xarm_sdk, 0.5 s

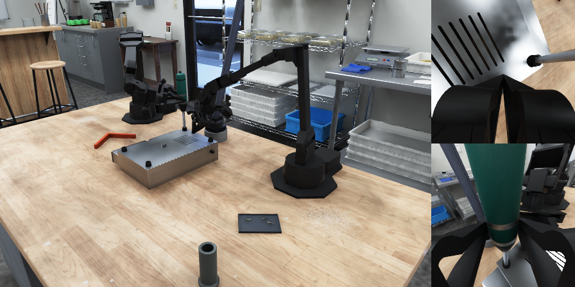R 153 -27 209, -74 60 -30, 64 77 -4, 37. L 150 33 89, 10 -40 -91, -55 -79 28, 0. Camera 943 953 587, -64 -65 -41, -71 71 -2
right.set_servo_cartesian([153.0, -26.7, 209.0, -172.1, -72.1, 132.5])
right.set_gripper_position(477)
left.set_servo_cartesian([150.2, 32.6, 89.5, 162.6, -17.4, -29.4])
left.set_gripper_position(0)

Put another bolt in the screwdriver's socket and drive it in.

right.set_servo_cartesian([152.7, -27.2, 212.3, -172.9, -72.1, 133.1])
right.set_gripper_position(348)
left.set_servo_cartesian([150.1, 32.6, 89.6, 162.7, -17.5, -29.5])
